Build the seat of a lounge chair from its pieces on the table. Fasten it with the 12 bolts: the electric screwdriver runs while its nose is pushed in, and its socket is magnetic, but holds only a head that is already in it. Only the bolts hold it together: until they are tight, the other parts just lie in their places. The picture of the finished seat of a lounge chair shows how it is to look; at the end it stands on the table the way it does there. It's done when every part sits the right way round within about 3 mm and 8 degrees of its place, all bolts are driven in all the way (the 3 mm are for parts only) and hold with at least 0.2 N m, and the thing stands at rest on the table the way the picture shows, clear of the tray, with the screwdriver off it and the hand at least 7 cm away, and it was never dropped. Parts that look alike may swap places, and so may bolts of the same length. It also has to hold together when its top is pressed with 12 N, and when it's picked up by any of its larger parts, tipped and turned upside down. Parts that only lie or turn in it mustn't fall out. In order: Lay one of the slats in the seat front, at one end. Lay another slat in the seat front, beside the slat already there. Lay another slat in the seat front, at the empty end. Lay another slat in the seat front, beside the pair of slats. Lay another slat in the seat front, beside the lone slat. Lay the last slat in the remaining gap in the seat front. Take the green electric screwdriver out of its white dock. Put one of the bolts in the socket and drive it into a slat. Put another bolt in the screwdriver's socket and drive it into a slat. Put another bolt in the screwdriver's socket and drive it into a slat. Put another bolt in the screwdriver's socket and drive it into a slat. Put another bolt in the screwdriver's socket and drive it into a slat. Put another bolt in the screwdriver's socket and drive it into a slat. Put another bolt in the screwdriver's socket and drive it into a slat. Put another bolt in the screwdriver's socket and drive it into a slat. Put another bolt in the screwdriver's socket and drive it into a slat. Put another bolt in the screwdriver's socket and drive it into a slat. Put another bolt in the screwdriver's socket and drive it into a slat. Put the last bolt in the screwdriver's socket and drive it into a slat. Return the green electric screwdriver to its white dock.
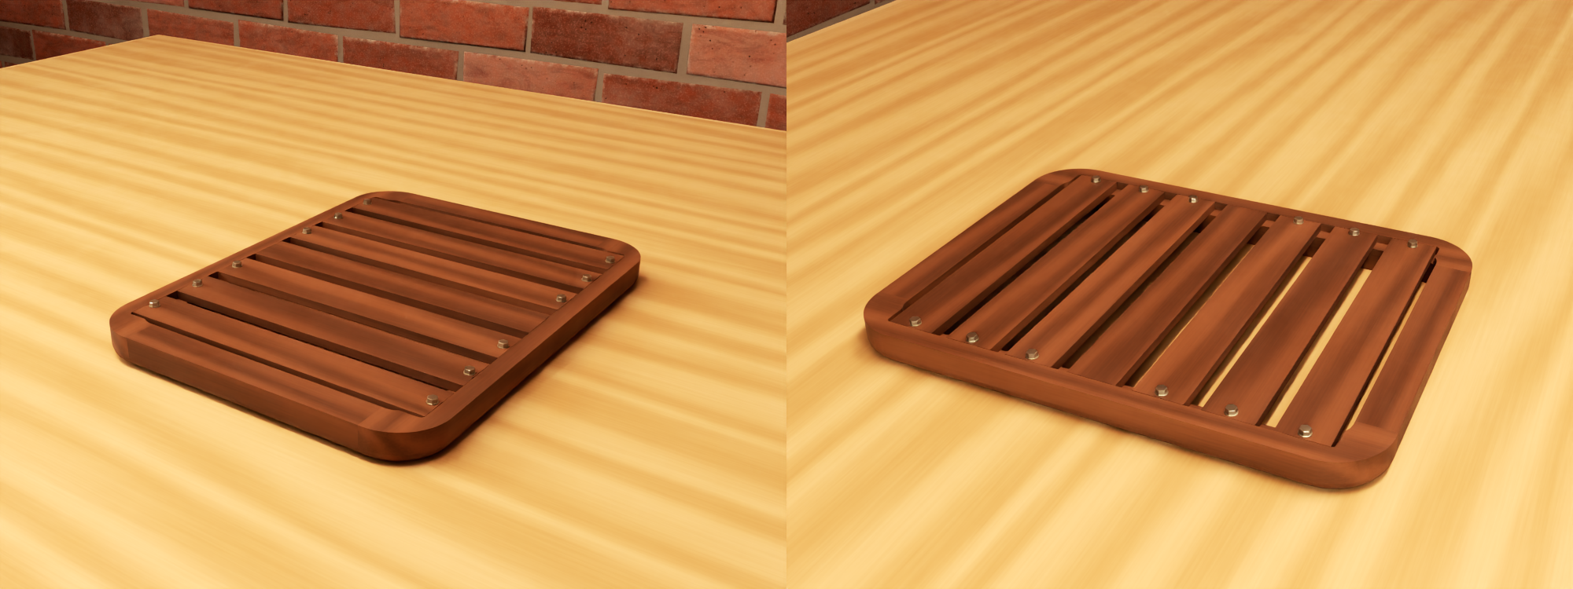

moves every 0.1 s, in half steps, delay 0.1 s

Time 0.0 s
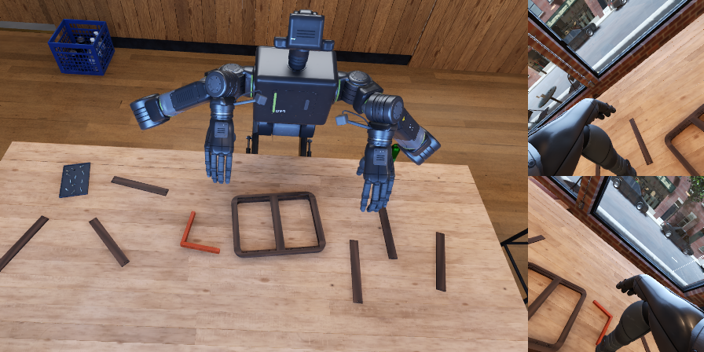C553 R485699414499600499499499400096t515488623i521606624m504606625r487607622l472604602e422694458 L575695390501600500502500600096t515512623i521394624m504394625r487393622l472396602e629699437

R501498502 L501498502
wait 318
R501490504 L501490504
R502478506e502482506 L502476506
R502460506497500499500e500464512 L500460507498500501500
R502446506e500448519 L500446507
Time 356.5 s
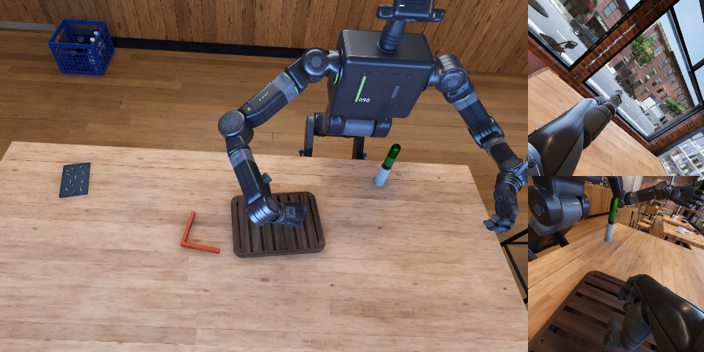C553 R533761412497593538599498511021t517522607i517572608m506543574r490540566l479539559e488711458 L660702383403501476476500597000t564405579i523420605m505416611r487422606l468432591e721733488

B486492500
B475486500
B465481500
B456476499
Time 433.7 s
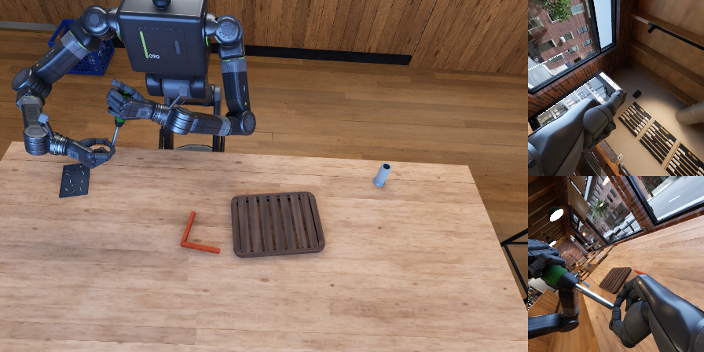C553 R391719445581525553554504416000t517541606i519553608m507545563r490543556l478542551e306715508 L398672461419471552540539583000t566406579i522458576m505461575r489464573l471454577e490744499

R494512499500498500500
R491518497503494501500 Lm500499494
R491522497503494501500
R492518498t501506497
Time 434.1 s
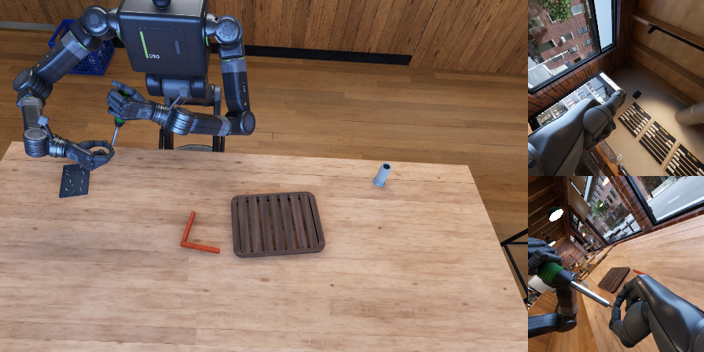C553 R389723444580524555555505417000t517542606i519552607m507545563r490543556l478542551e307716507 L398672461420471552540539583000t566406579i522459576m505461575r489464573l471454577e490744499

R497510499i501496498
Rt501505497
R502494503i501495498
R503494505
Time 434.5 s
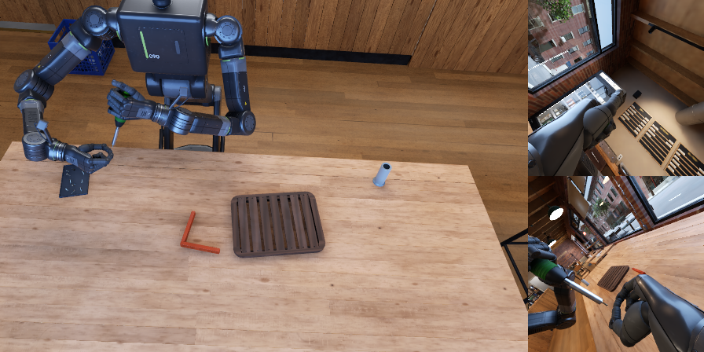C553 R388724444580524555556505417000t518542606i520552607m507545563r490543556l478542551e307717507 L398672461420471552540539583000t566406579i522459576m505461575r489464572l471454577e490744499

hold
Rt501506497
hold
hold
Ri501495497
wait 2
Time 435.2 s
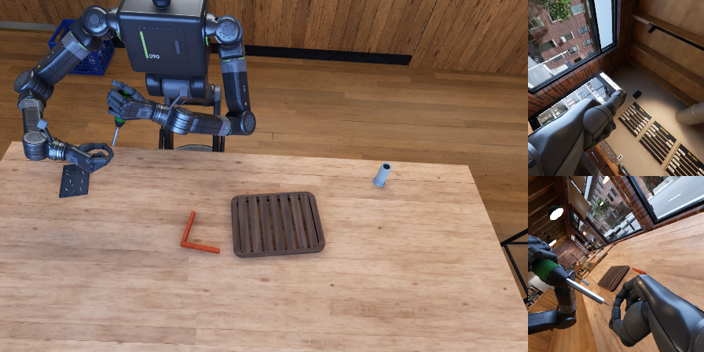C553 R389724444580524555556505417000t518542606i520551607m507545563r490543556l478542551e307717507 L398672461420471552540539583000t566406579i522459576m505461575r489464572l471454577e490744499

hold
hold
hold
hold
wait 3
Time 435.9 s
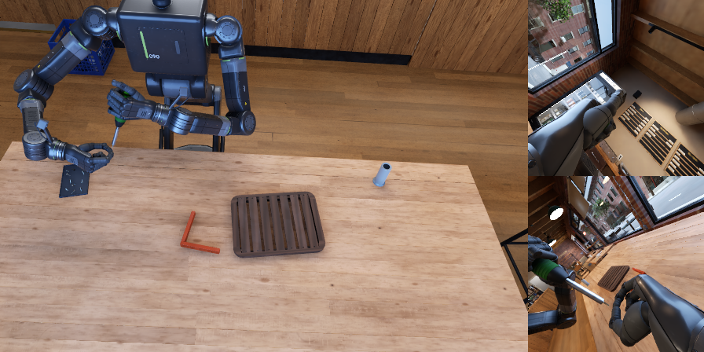C553 R389724444580524555556505417000t518542606i520551607m507545563r490543556l478542551e307717507 L398672461420471552540539583000t566406579i522459576m505461575r489464572l471454577e490744499

hold
hold
hold
hold
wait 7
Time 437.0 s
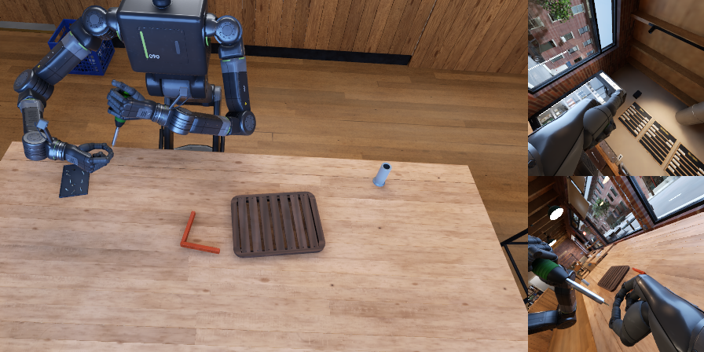C553 R389724444580524555556505417000t518542606i520551607m507545563r490543556l478542551e307717507 L398672461420471552540539583000t566406579i522459576m505461575r489464572l471454577e490744499

hold
hold
hold
hold
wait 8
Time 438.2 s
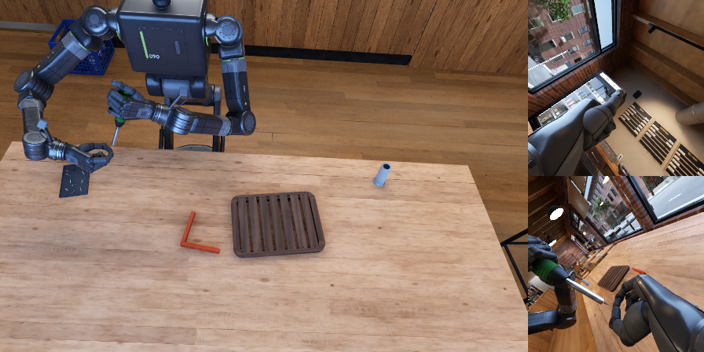C553 R389724444580524555556505417000t518542606i520551607m507545563r490543556l478542551e307717507 L398672461420471552540539583000t566406579i522459576m505461575r489464572l471454577e490744499

hold
hold
hold
hold
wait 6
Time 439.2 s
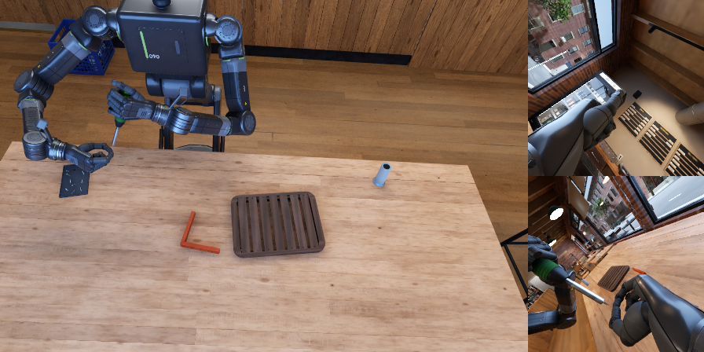C553 R389724444580524555556505417000t518542606i520551607m507545563r490543556l478542551e307717507 L398672461420471552540539583000t566406579i522459576m505461575r489464572l471454577e490744499

hold
hold
hold
hold
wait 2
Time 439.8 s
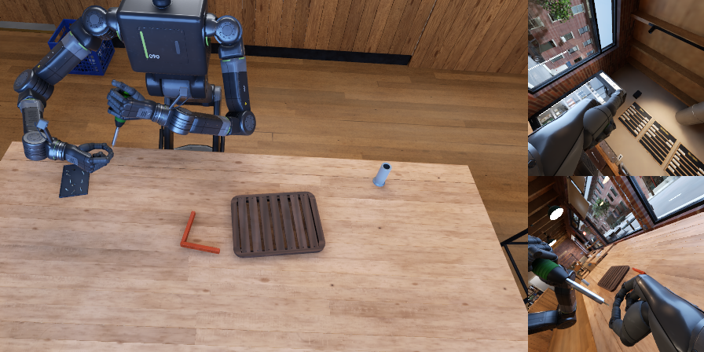C553 R389724444580524555556505417000t518542606i520551607m507545563r490543556l478542551e307717507 L398672461420471552540539583000t566406579i522459576m505461575r489464572l471454577e490744499

hold
R501498502
R494502499
R482506495 L504498502
R466504491 L519504497502490499500
R449498488 L540514488504476499500
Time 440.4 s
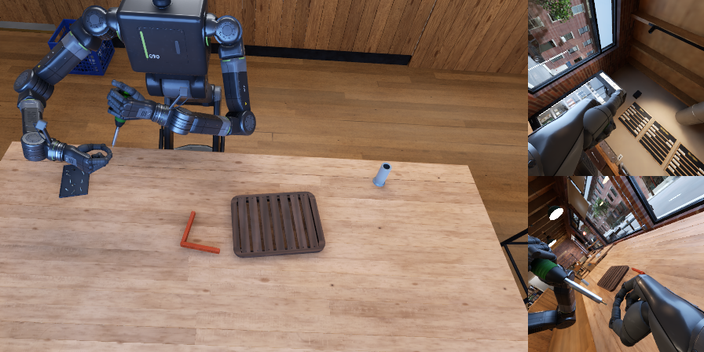C553 R387724444580524555556505417000t518542606i520551607m507545563r490543556l478542551e307717508 L398672461420471552540539583000t566406579i522459576m505461575r489464572l471454577e490744499

R451500494498506508500t500504497i500497498m500500502r500499501l500499501 L564520482509460499500
R462510504497516521500t500497499i499503499m500499506r500498504l501498504 L580522476512450500500
R466522513496524531500t500492500i499508500m500497509r500498508l500499505 L586526477512448500500e638458532
R462528515497528535500t500491501i498509501m500499509r500499505l501498507 L582528480510452501500e660410507
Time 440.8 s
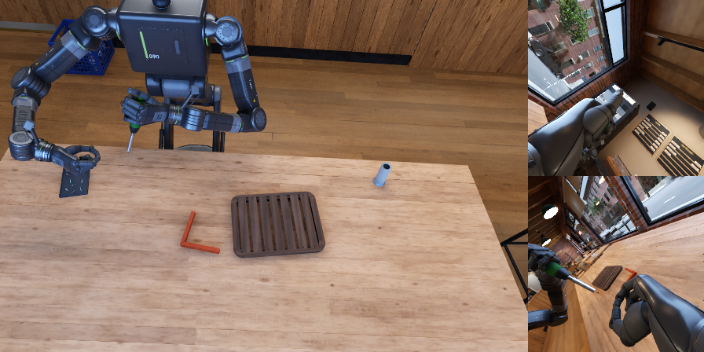C553 R377726442581532549550508414000t518541605i520553606m507544567r490541559l478540553e301713513 L410676455408469525515532594000t566406579i522459576m505461575r489464572l471454577e511742508

R458532516496532538500 L579532479510452501500
R455538515496534541500r500500502 L582534475512448500500
R456542517495536544500 L585536473513444498500
R456542517496536545500r500500502 L585530473513444498500
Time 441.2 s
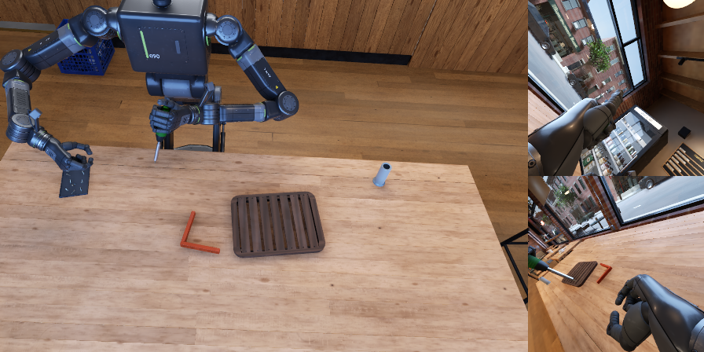C553 R370733444579551533529516406004t518533607i518561608m507543574r490541563l479539559e294705521 L424682450405468495486526596000t566406579i522459576m505461575r489464572l471454577e531727508

R454538518495538547500r500500502 L587528472514442500500
R454538518495538547500 L586528470514444500500
R455538520496536545500 L583532467513444498500
R456540517496536545500 L584534464513442498500
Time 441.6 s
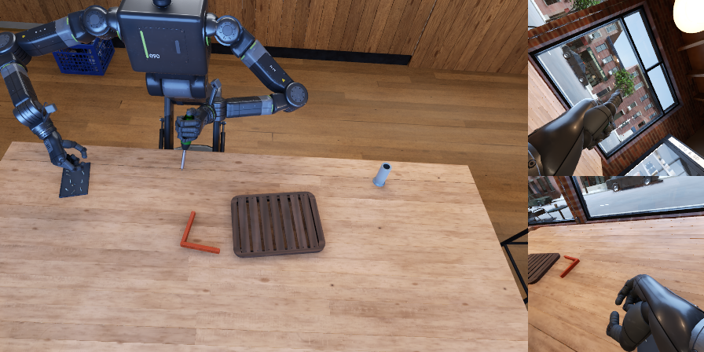C553 R360744447563577511496517402004t518533607i518561608m507543574r490541566l479539559e288694531 L443689441417471453447516584000t566406579i522459576m505461575r489464572l471454577e539723516

R457542514495538547500 L583534462514442500500
R460546512495538547500 L581534466516442499500
R461552509495538547500 L577534468516444499500
R459562507496536545500 L575536468516442499500r500500495
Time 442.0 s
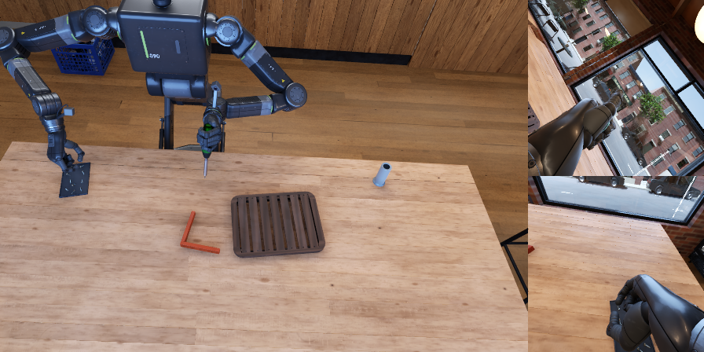C553 R352753450538593496468509406004t518533607i518561608m507543574r490541566l479539559e288696532 L460697433441478422420510559000t566406579i522459576m505461575r489464572l471454577e536727517

R467562505495530537500 L573534462514442500500
R482554502497516521500 L572532460514442500500i500499494e455532475
R493538500 L575532461514442500500
R497522502501502502500 L577532461514444500500m500499494
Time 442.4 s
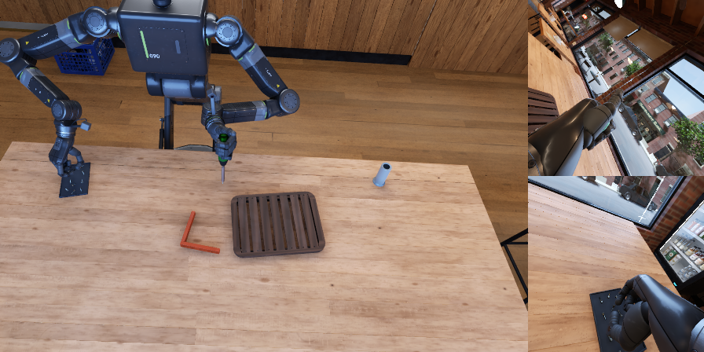C553 R346765450517598489452498412004t518533607i518561608m507543574r490541566l479539559e291703529 L476704425474486404403506525000t566406579i522459576m505461574r489465572l471454577e529733514

R499512503e501500494 L577538461514446500500i500499494
R501506502 L571548466514450500500
R503502501 L553554475512460500500e465516480
L529546486507476500500
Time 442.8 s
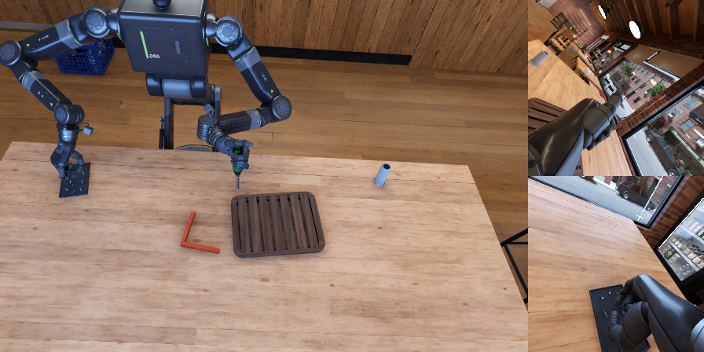C553 R346768450517598489451499413004t518533607i518561608m507543574r490541566l479539559e291703529 L492713417509495401401506491000t566406579i522459575m505461574r489465571l471454577e521737510

R501500502 L508534495
L500520500
L498510501
R501498502 L500506500503500501500
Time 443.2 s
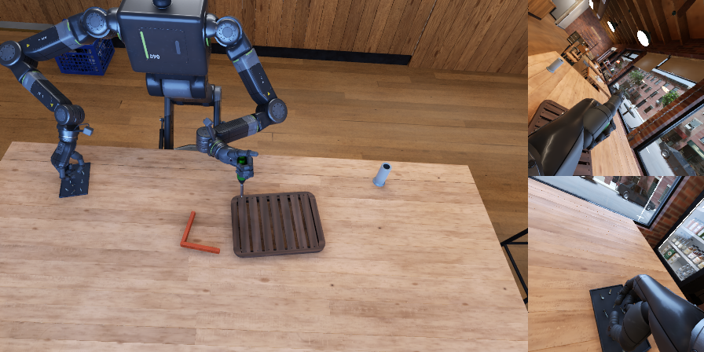C553 R346768450517598489451499413004t518533607i518561608m507543574r490541566l479539559e291703529 L494719416516496401401506484000t566406579i521459575m505462574r489465571l471454577e519739510

hold
hold
hold
hold
hold
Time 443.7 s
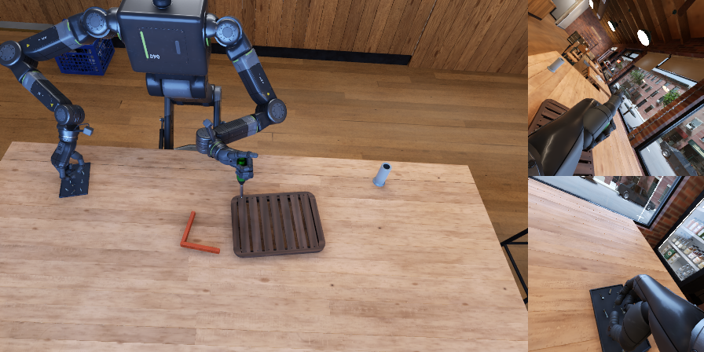C553 R346768450517598489451499413004t518533607i518561608m507543574r490541566l479539559e291703529 L494720416516497401401506484000t566406579i521459575m505462574r489465571l471454577e519739510

L501498502503500501500
hold
hold
hold
hold
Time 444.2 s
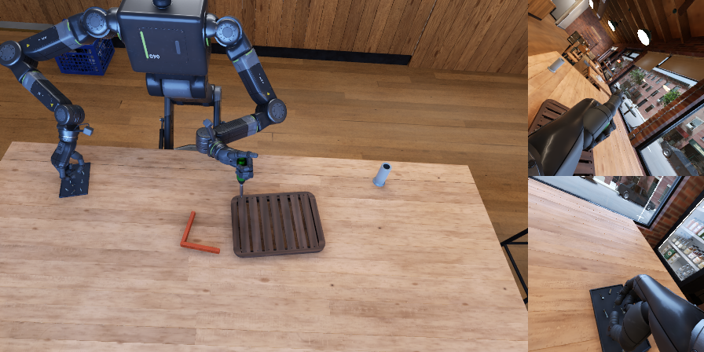C553 R346768450517598489451499413004t518533607i518561608m507543574r490541566l479539559e291703529 L494721416516498401401506484000t566406579i521459575m505462574r489465571l471454577e519739510

hold
hold
hold
hold
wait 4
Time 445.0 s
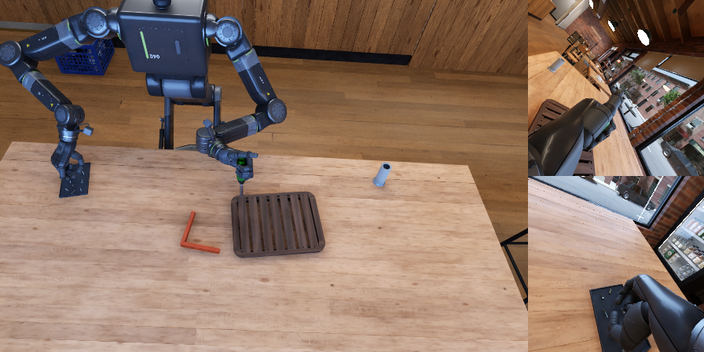C553 R346768450517598489451499413004t518533607i518561608m507543574r490541566l479539559e291703529 L494721416516498401401506484000t566406579i521459575m505462574r489465571l471454577e519739510

hold
hold
hold
hold
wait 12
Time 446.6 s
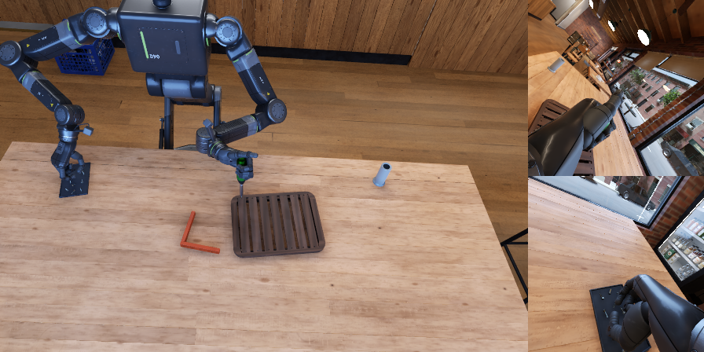C553 R346768450517598489451499413004t518533607i518561608m507543574r490541566l479539559e291703529 L494721416516498401401506484000t566406579i521459575m505462574r489465571l471454577e519739510

hold
hold
hold
hold
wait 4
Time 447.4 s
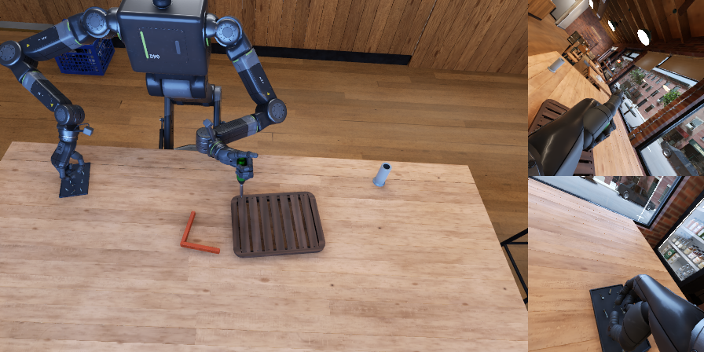C553 R346768450517598489451499413004t518533607i518561608m507543574r490541566l479539559e291703529 L494721416516498401401506484000t566406579i521459575m505462574r489465571l471454577e519739510

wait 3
L503500498
L504502495
L504502495
L502502499
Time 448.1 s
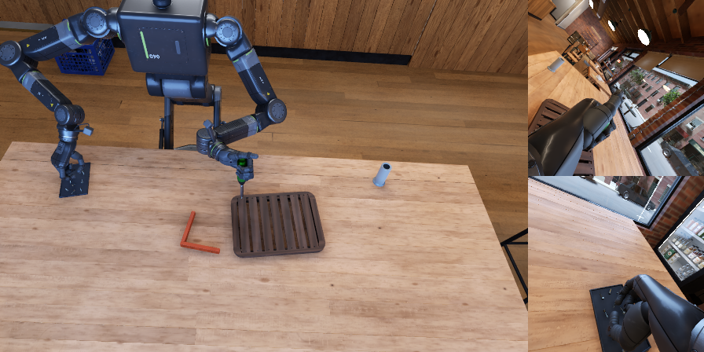C553 R346768450517598489451499413004t518533607i518561608m507543574r490541566l479539559e291703529 L495721415516498401401506484000t566406579i521459575m505462574r489465571l471454577e519739510

L501502502
L499502503
hold
L500500500
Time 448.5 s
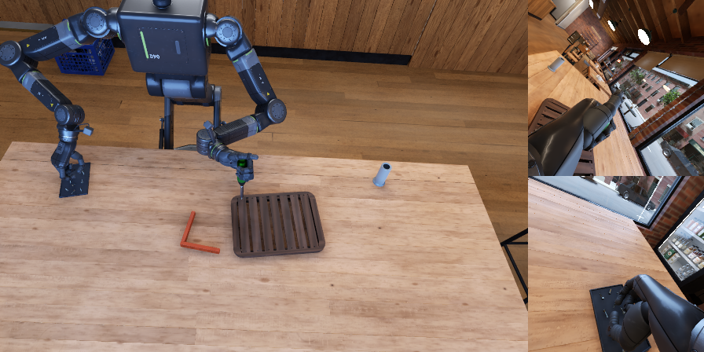C553 R346768450517598489451499413004t518533607i518561608m507543574r490541566l479539559e291703529 L495722415516498401401506484000t566406579i521459575m505462574r489465571l471454577e519739510

hold
hold
L501498502
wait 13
L501504502
L501514502
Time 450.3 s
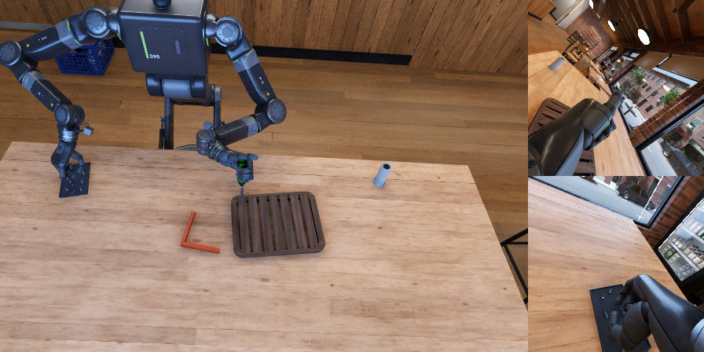C553 R346768450517598489451499413004t518533607i518561608m507543574r490541566l479539559e291703529 L495722415516498401401506484000t566406579i521459575m505462574r489465571l471454577e519739510

L501520502
L500520500
L500522500l500501499
hold
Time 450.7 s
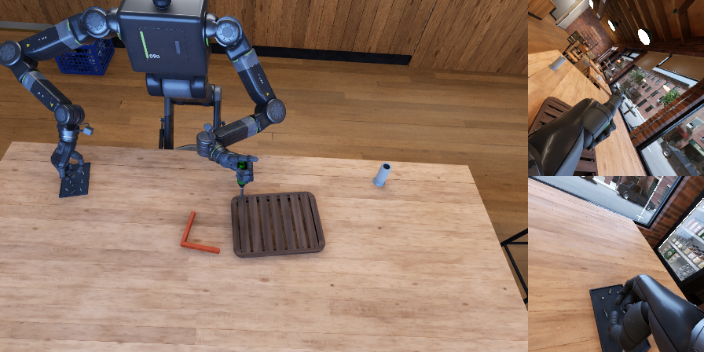C553 R346768450517598489451499413004t518533607i518561608m507543574r490541566l479539559e291703529 L495725415516498401401506484000t566406579i522459575m505461574r489465571l471454577e518740511

hold
L503512501l500501498
hold
L503512501
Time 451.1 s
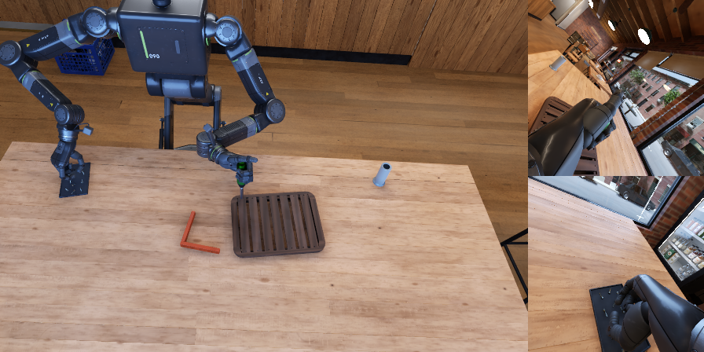C553 R346768450517598489451499413004t518533607i518561608m507543574r490541566l479539559e291703529 L495725415516498401401506484000t566406579i522459575m505462574r489465572l471455577e518740511

hold
hold
L501512502
hold
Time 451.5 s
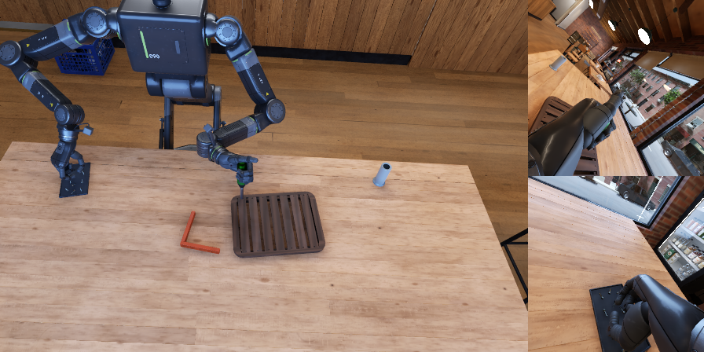C553 R346768450517598489451499413004t518533607i518561608m507543574r490541566l479539559e291703529 L495725415516498401401506484000t566406579i522459575m505462574r489465572l471455576e518740511

L501514502
hold
hold
hold
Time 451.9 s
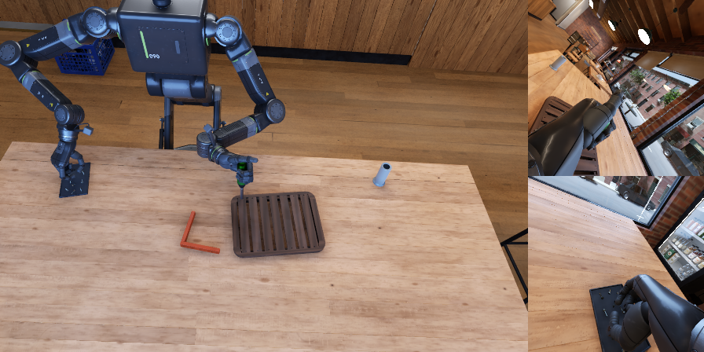C553 R346768450517598489451499413004t518533607i518561608m507543574r490541566l479539559e291703529 L495726415516498401401506484000t566406579i522459575m505462574r489465572l471455576e518740511

hold
hold
hold
hold
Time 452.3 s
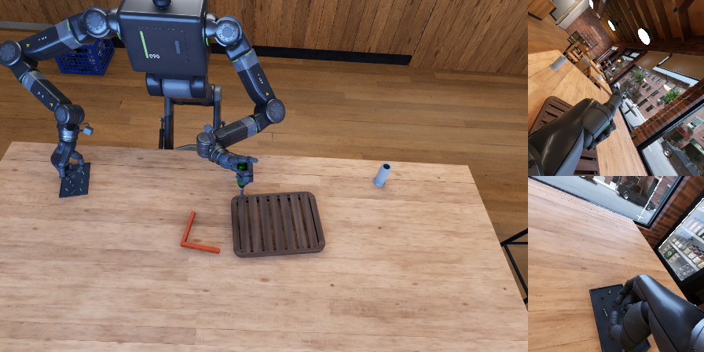C553 R346768450517598489451499413004t518533607i518561608m507543574r490541566l479539559e291703529 L495726415516498401401506484000t566406579i522459575m505462574r489465572l471455576e518740511

L500514500
hold
hold
hold
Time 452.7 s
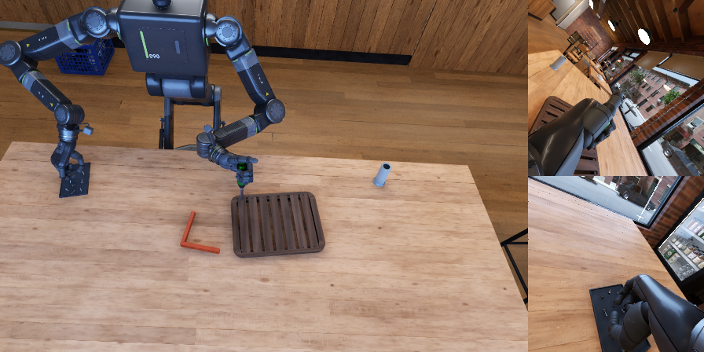C553 R346768450517598489451499413004t518533607i518561608m507543574r490541566l479539559e291703529 L495726415516498401402506484000t566406579i522459575m505462574r489465572l471455576e518740511

L503512501
hold
L501512502
L501512502
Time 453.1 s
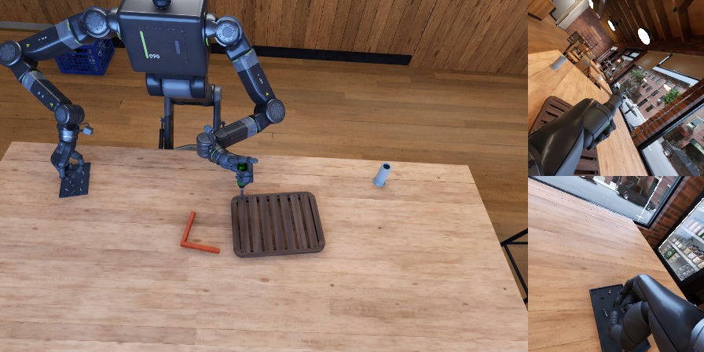C553 R346768450517598489451499413004t518533607i518561608m507543574r490541566l479539559e291703529 L495726415516498401401506484000t566406579i522459575m505462574r489465571l471455576e518740512

hold
L501514502
hold
hold
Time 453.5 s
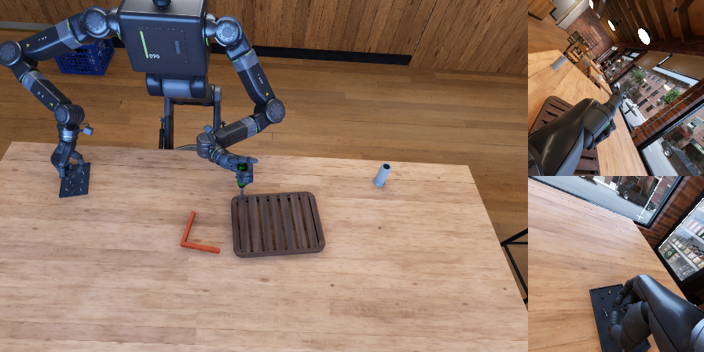C553 R346768450517598489451499413004t518533607i518561608m507543574r490541566l479539559e291703529 L495726415516498401401506484000t566406579i522459575m505462574r489465571l471455576e518740512

hold
hold
hold
hold
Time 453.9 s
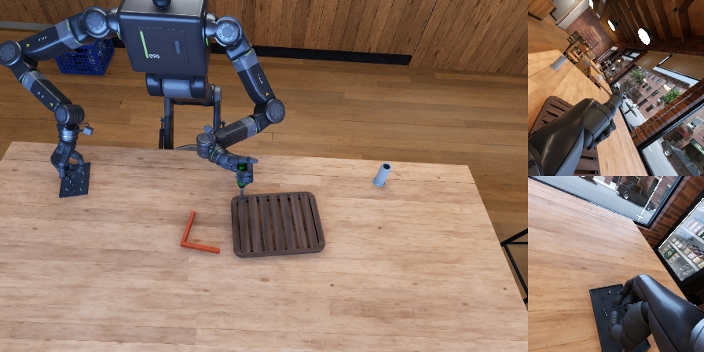C553 R346768450517598489451499413004t518533607i518561608m507543574r490541566l479539559e291703529 L495726415516498401402506484000t567406579i522459576m505461575r489465572l471454577e518740512

hold
hold
hold
hold
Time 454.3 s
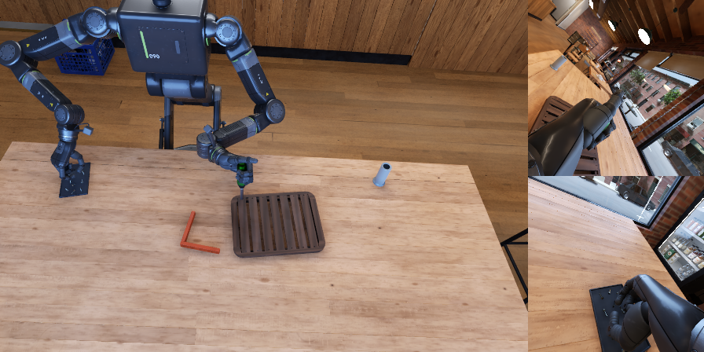C553 R346768450517598489451499413004t518533607i518561608m507543574r490541566l479539559e291703529 L495726415516498401401506484000t567406579i522459575m505462574r489465572l471455576e518740512

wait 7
Le244634639
hold
Li501499494
Lr500499495
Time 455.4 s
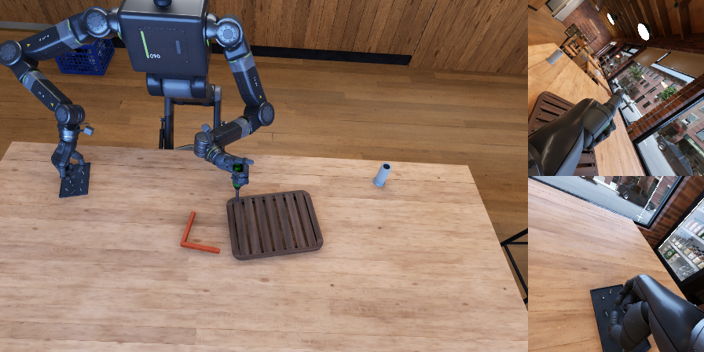C553 R346768450517598489451499413004t518533607i518561608m507543574r490541566l479539559e291703529 L491725413512496401401503488000t566406579i521459575m505462574r489466571l471455576e490756526

Ll500501498
hold
Lm500499493
L505514504l500501497
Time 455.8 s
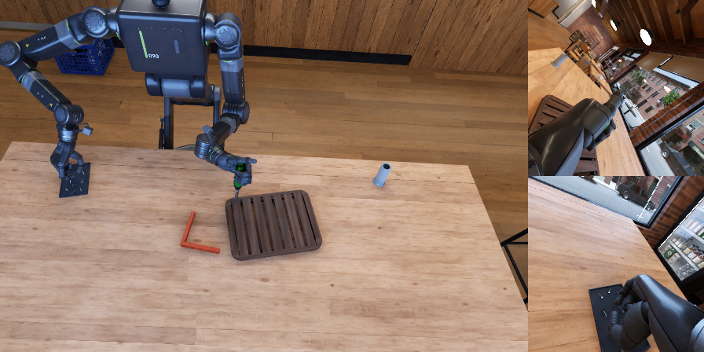C553 R346768450517598489451499413004t518533607i518561608m507543574r490541566l479539559e291703528 L494726415516496401401504483000t566406579i522459576m505462575r489467572l472456577e485757528

hold
hold
Lr499498494
hold
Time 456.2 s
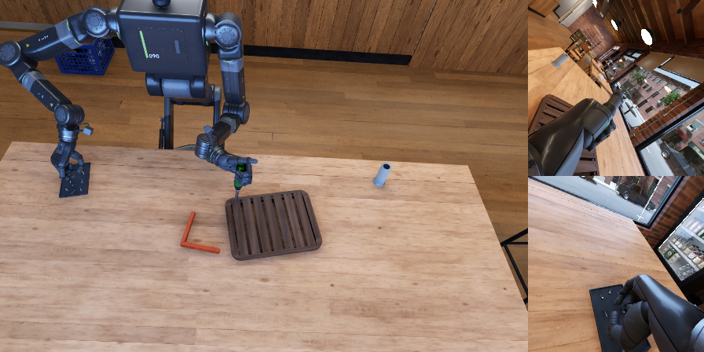C553 R346768450517598489451499413004t518533607i518561608m507543574r490541566l479539559e291703528 L494726415516496401401503483000t566406579i522459575m505462575r489467572l472457577e485757528

hold
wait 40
L505508504
L508504504505502497500e524498504
L515502509502502503500e540496503
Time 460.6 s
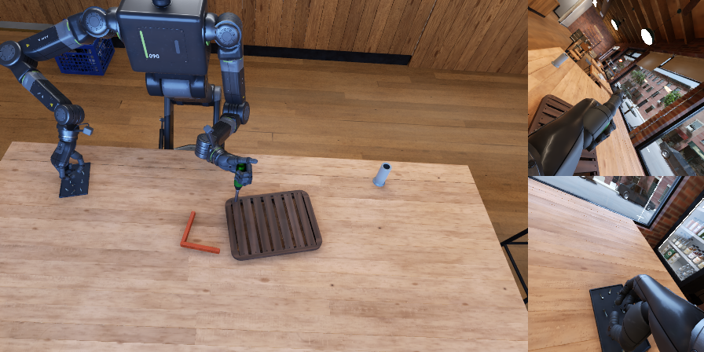C553 R346768450517598489451499413004t518533607i518561608m507543574r490541566l479539559e291703528 L494726415516496401401503484000t566406579i522459575m505462575r489467572l472457577e486757528

L526502514499502510500e549494506
L539502522495502518500r500498494
L547504529491502523500
R501502502 L551508531489502527500
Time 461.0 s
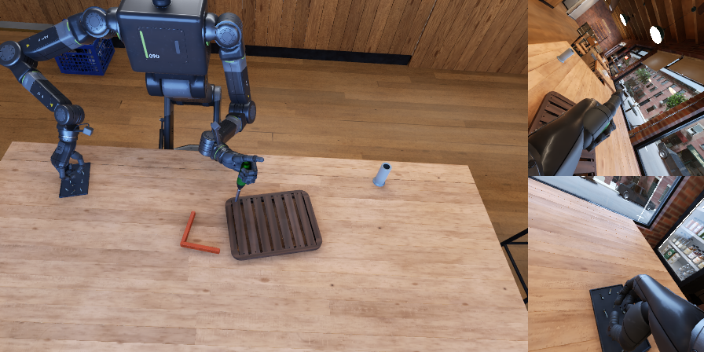C553 R346768450517598489451499413004t518533607i518561608m507543574r490541566l479539559e291703528 L499725417517492402402492484000t566406579i522459575m505462574r489467571l472457576e492756528

R503506501 L553512530490502528500r500499494
R506510501 L555514529488502529500m500498494l500501498
R507512500 L552512525489502527500e524500532
R506514501 L536508519493502519500
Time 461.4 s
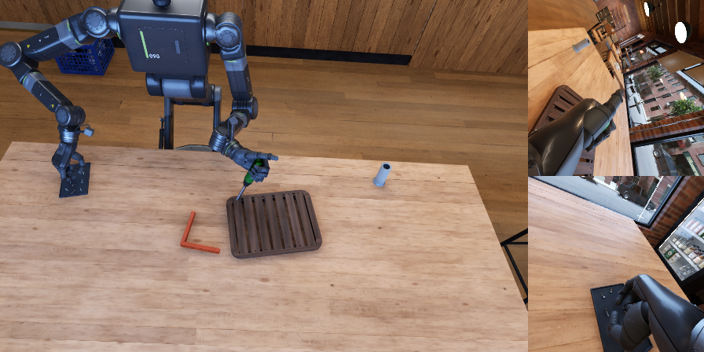C553 R347770450517598489451499413004t518533607i518561608m507543574r490541566l479539559e292704528 L511727423519485403406468487000t566406579i522459575m505462574r489467570l472457575e495757536

R504514499 L515502509m500498494r500499494l500501498
R502516499 L504494502
R503516498501500502500 L501484502
R502512499 L501474502i500499494m500498494l500501498
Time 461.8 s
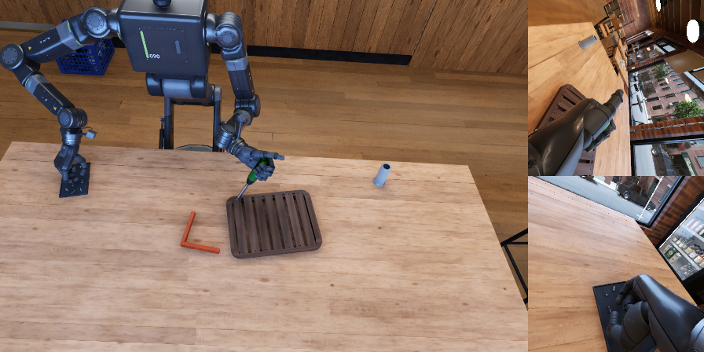C553 R347773450517598489451499413004t518533607i518561608m507543574r490541566l479539559e293706528 L513726425519485403407465488000t566406579i522460575m505463573r489468569l472458575e497757537

R503508501 L501466502
R503512501 L500460500
R503516501 L500458500m500498494
R500516500 L500464500
